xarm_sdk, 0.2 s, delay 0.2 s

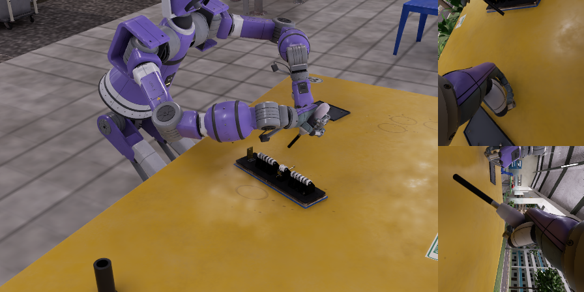R 720 -100 125, 79 29 -54, -19 95 24, 0, tips 35 65 102, 20 40 65, 5 39 64, -10 38 58. L 495 164 15, -13 24 -96, -67 70 27, 0, tips 17 -40 106, 19 -53 107, 7 -45 63, -11 -43 56. Base. Camera 1275 -1522 905, -49 73 -48, 84 54 -3
right.set_servo_cartesian([719.6, -100.4, 125.1, 156.4, 53.8, 171.7])
right.set_gripper_position(0)
right.move_thumb(34.6, 64.6, 101.8)
right.move_index(20.4, 40.2, 64.9)
right.move_middle(5.1, 39.5, 64.5)
right.move_ring(-9.6, 37.6, 58.5)
left.set_servo_cartesian([494.8, 163.9, 15.4, 164.5, 3.7, -137.2])
left.set_gripper_position(0)
left.move_thumb(17.5, -40.4, 106.1)
left.move_index(19.2, -53.2, 106.8)
left.move_middle(6.6, -45.2, 62.6)
left.move_ring(-10.7, -43.0, 55.7)
base.move(0.0, 0.0, 0.0)

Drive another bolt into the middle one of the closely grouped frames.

right.set_servo_cartesian([686.6, -31.9, 78.8, 154.5, 36.9, 170.5])
right.move_thumb(34.3, 65.2, 101.4)
right.move_index(21.4, 46.4, 57.9)
right.move_middle(4.9, 46.6, 58.7)
right.move_ring(-9.9, 43.5, 54.2)
left.set_servo_cartesian([480.1, 114.3, 15.7, 171.0, 5.4, -168.1])
left.move_thumb(17.1, -43.7, 105.1)
left.move_index(19.7, -49.3, 104.9)
left.move_middle(6.6, -44.4, 62.8)
left.move_ring(-10.8, -42.6, 56.0)
base.move(0.1, 0.1, 0.0)
